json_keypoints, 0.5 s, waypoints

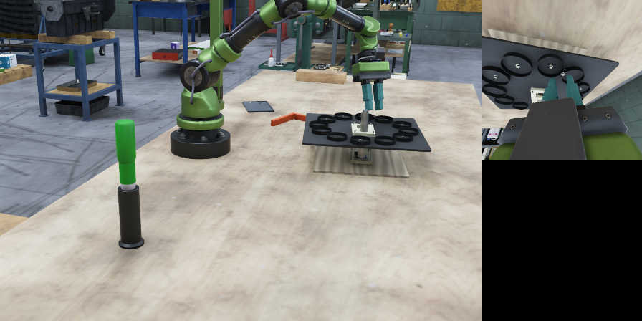R 457 180 126, 20 -31 -93, 83 55 0, 21. Camera 563 -1418 504, -28 90 -33, 95 30 1
{"arm": {"points": [433.0, 216.2, 238.0, 439.5, 168.3, 126.2, 473.8, 190.9, 126.1]}}

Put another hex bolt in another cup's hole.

{"arm": {"points": [450.1, 185.1, 241.8, 452.1, 162.1, 122.3, 466.8, 200.5, 122.2]}}
